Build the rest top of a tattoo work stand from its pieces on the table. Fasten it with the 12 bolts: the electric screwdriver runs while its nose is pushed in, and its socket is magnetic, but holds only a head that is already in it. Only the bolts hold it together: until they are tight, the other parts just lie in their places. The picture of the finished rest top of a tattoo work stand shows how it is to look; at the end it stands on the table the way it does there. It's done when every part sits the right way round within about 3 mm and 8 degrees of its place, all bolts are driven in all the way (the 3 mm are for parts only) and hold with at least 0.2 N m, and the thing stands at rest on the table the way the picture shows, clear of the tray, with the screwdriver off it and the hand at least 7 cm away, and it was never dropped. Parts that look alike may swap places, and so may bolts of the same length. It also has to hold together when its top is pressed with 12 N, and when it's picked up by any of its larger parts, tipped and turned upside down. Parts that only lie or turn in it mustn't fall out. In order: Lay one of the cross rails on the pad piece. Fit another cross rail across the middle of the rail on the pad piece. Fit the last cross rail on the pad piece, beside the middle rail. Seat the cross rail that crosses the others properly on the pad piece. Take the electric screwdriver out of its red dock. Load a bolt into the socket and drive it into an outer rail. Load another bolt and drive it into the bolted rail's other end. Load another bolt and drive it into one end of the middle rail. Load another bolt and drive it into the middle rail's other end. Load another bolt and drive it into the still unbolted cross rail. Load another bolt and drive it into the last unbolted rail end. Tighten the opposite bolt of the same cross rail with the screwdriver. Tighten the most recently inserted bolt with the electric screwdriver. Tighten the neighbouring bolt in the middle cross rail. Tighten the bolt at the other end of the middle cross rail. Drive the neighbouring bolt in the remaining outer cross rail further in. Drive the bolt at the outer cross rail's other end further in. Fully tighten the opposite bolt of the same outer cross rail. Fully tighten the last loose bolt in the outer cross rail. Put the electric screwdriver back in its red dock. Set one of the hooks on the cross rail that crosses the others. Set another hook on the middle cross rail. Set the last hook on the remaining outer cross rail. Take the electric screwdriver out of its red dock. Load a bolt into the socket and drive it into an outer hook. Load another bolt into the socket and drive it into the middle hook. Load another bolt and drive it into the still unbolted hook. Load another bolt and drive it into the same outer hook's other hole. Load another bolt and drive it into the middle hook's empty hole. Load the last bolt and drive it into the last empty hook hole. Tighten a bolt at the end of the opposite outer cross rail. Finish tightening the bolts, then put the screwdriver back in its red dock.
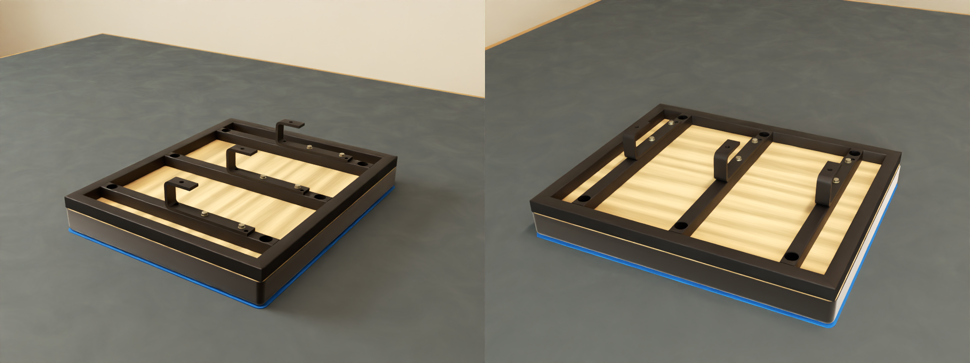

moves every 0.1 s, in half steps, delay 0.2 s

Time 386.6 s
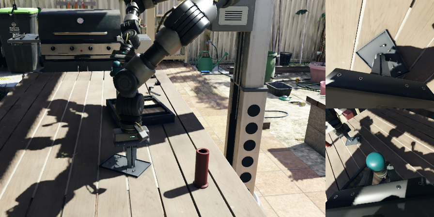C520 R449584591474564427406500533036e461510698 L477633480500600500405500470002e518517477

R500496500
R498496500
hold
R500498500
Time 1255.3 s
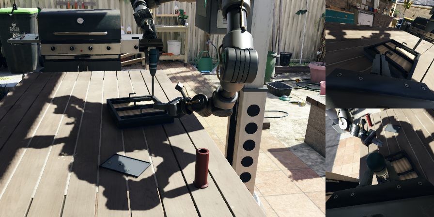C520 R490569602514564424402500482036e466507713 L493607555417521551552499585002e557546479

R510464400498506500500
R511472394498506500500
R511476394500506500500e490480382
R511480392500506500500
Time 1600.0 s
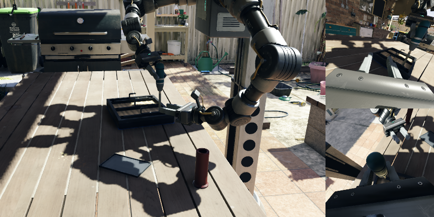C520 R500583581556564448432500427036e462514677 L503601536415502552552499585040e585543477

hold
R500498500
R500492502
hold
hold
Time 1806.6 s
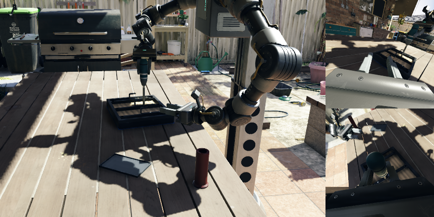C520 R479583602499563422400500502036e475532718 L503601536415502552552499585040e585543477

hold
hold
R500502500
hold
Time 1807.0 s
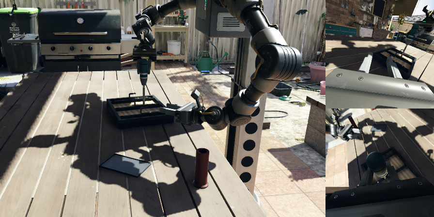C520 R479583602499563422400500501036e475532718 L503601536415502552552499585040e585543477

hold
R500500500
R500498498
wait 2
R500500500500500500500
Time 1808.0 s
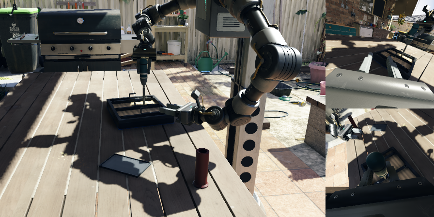C520 R479583602499563423400500501036e475531718 L503601536415502552552499585040e585543477

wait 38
R500492500
R500480500
R500478500
hold
hold
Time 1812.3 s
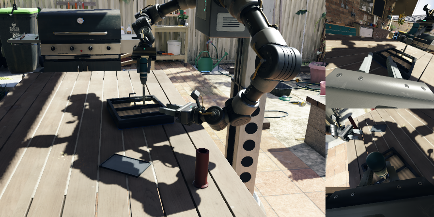C520 R479581602499564423400500501036e474530718 L502601536415502552552499585040e585543477

R500496500
hold
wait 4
R500504500
R500510500
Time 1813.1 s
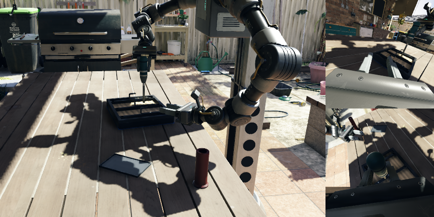C520 R479580602499564423400500501036e474530718 L503601536415502552552499585040e585543477

R500510500
R500508502
R500506502
R502506502
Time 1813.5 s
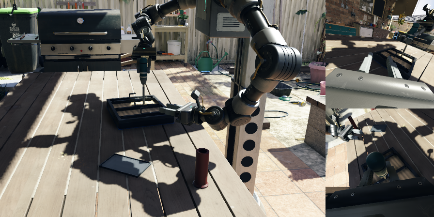C520 R479582602499563423400500501036e475531718 L503601536415502552552499585040e585543477

hold
hold
hold
hold
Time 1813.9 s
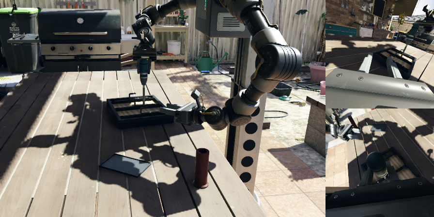C520 R479583602499564423400500501036e475532718 L503601536415502552552499585040e585543477

R500500500
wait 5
R500506500500502500500
R500510500
R500506500500502500500
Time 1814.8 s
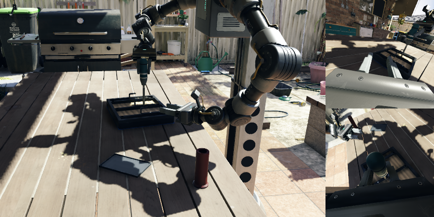C520 R479583602499564423400500502036e475532718 L503601536415502552552499585040e585543477

R500498500
R500500500500500500500
R500502500
hold
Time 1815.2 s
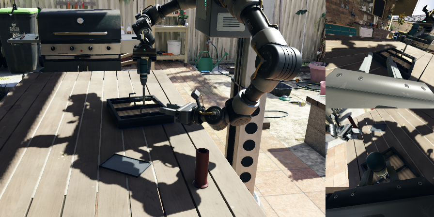C520 R479583602499564423400500502036e475532718 L503601536415502552552499585040e585543477

hold
hold
hold
hold
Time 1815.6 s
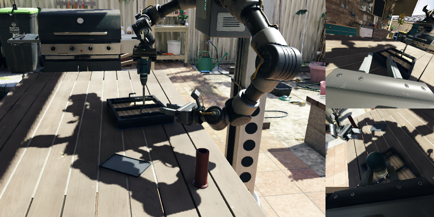C520 R479583602499564423400500502036e475532718 L503601536415502552552499585040e585543477

R500500498
R500498498
hold
hold
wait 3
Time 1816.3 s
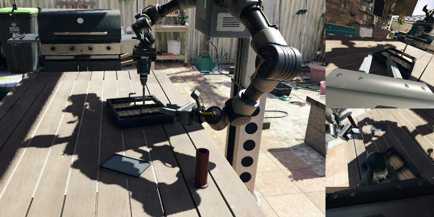C520 R479583602499564423400500502036e475531718 L503601536415502552552499585040e585543477

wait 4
R500494500
R500484500
R500478500
hold
hold
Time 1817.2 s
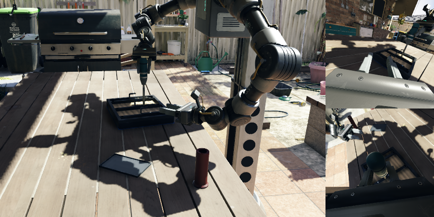C520 R479581601499564423400500502036e474531718 L502601536415502552552499585040e585543477

hold
hold
hold
hold
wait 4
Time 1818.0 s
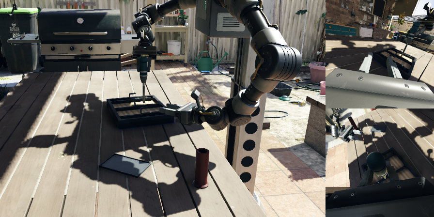C520 R479580601499564423400500502036e474530718 L503601536415502552552499585040e585543477

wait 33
R502496500
R504494502
R513492505
R523492510
R536494514
R544496518
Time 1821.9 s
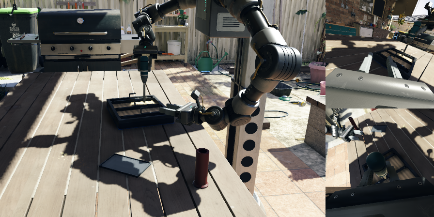C520 R481579602499564423400500502036e474530718 L502601536415502552552499585040e585543477

R542498516
R531498511
R517498506
R508498503
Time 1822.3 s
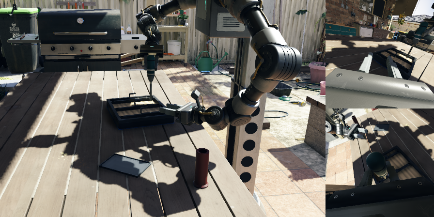C520 R489579605499564423400500502036e476532721 L503601536415502552552499585040e585543477

hold
hold
hold
hold
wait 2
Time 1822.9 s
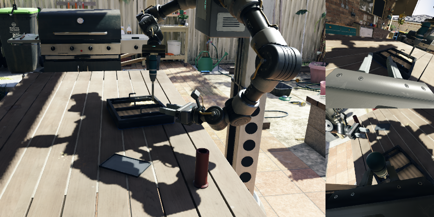C520 R489579605499564423400500502036e477532721 L503601536415502552552499585040e585543477

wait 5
R500500500
R500506500
R502514502
R502516502
R500516502
hold
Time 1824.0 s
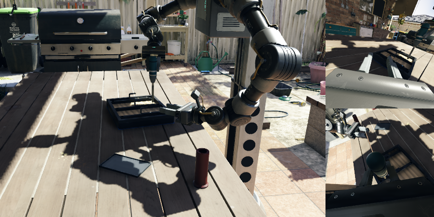C520 R490581605499564423400500502036e478534721 L503601536415502552552499585040e585543477

hold
hold
hold
R500502500
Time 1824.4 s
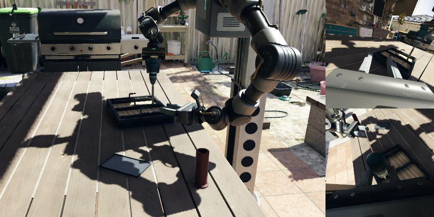C520 R490582606499563423400500502036e478535722 L503601536415502552552499585040e585543477

hold
hold
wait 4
R500500500
hold
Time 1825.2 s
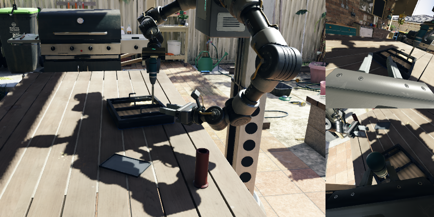C520 R490582605499563423400500502036e478535722 L503601536415502552552499585040e585543477

hold
hold
hold
hold
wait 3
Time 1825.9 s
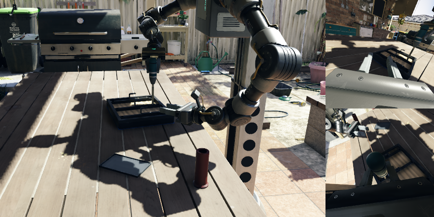C520 R490582605499563423400500502036e478535722 L503601536415502552552499585040e585543477

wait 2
R500506500
R500510500500502500500
R500504500
R500496500500502500500
R500494498500502500500
R500498500500500500500
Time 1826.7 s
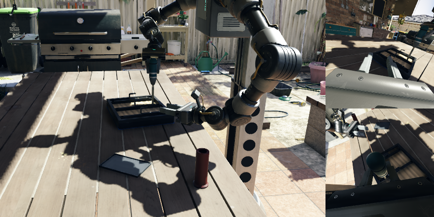C520 R490583606498563423400500502036e479535722 L503601536415502552552499585040e585543477

hold
hold
hold
hold
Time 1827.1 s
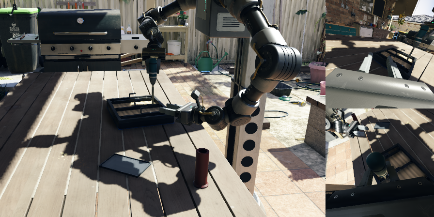C520 R490583606498563423400500502036e479535722 L503601536415502552552499585040e585543477

hold
hold
R500496502500498500500
hold
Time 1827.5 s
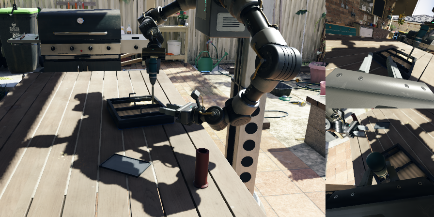C520 R490583605498564423400500502036e478535722 L503601536415502552552499585040e585543477

hold
hold
hold
hold
hold
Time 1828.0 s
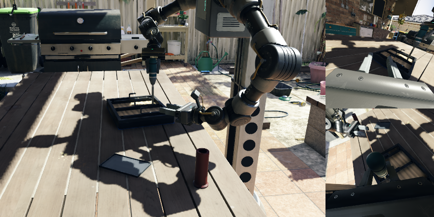C520 R489583605499564423400500502036e478535722 L503601536415502552552499585040e585543477

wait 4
R500498500
R500500500
R500502500
hold
hold
hold
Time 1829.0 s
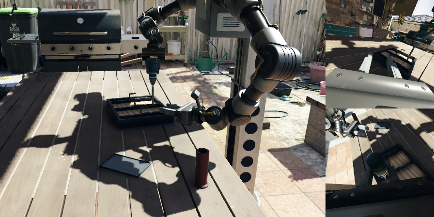C520 R489583605499564423400500501036e478535721 L503601536415502552552499585040e585543477

hold
hold
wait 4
R500500500
hold
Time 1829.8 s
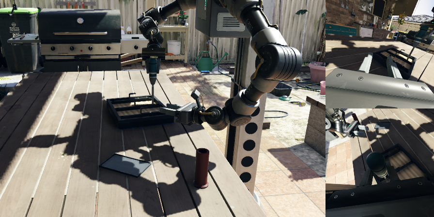C520 R489583605499564423400500502036e478535722 L503601536415502552552499585040e585543477

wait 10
R500504500
R500508500
R500506500500502500500
R500496500
R500498500500500500500
R500502500
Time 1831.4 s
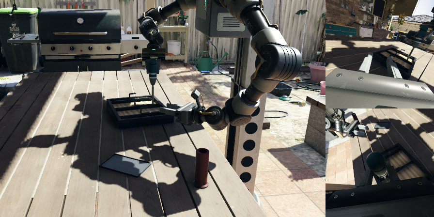C520 R490583606499563423400500501036e478535722 L503601536415502552552499585040e585543477

hold
hold
hold
hold
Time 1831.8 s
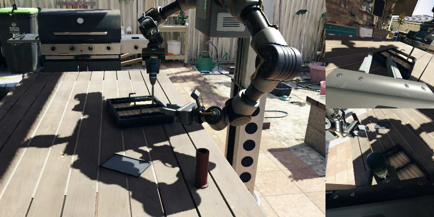C520 R490583606499563423400500501036e478535722 L503601536415502552552499585040e585543477

R500500500
R500496500
R500494500
hold
